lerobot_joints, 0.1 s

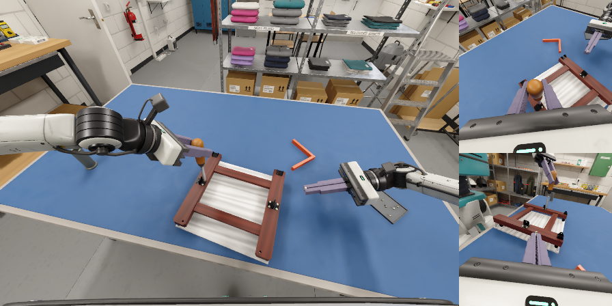R joints 57 65 -95 70 -13 74 -125, 415 -262 94, 0 95 -31, 100 0 0, 2. L joints 98 55 -107 126 -119 39 -143, 484 77 220, 48 -53 -70, -74 -67 0, 35. Torso joints 376. Base. Camera 148 0 583, 66 0 -75, -1 -100 0
{"right_j1.pos": 57.4, "right_j2.pos": 64.6, "right_j3.pos": -95.2, "right_j4.pos": 69.6, "right_j5.pos": -12.6, "right_j6.pos": 74.4, "right_j7.pos": -124.7, "right_grip.pos": 1, "left_j1.pos": 97.5, "left_j2.pos": 54.9, "left_j3.pos": -106.7, "left_j4.pos": 125.7, "left_j5.pos": -118.8, "left_j6.pos": 39.0, "left_j7.pos": -142.6, "left_grip.pos": 27, "t1.pos": 376.2, "forward.pos": 0.0, "left.pos": 0.0, "turn_left.pos": 0.0}

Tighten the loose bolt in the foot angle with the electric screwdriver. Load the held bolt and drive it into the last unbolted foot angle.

{"right_j1.pos": 57.4, "right_j2.pos": 64.7, "right_j3.pos": -95.2, "right_j4.pos": 69.6, "right_j5.pos": -12.6, "right_j6.pos": 74.4, "right_j7.pos": -124.7, "right_grip.pos": 0, "left_j1.pos": 97.4, "left_j2.pos": 55.0, "left_j3.pos": -106.6, "left_j4.pos": 126.0, "left_j5.pos": -119.0, "left_j6.pos": 39.0, "left_j7.pos": -142.4, "left_grip.pos": 0, "t1.pos": 376.2, "forward.pos": 0.0, "left.pos": 0.0, "turn_left.pos": 0.0}
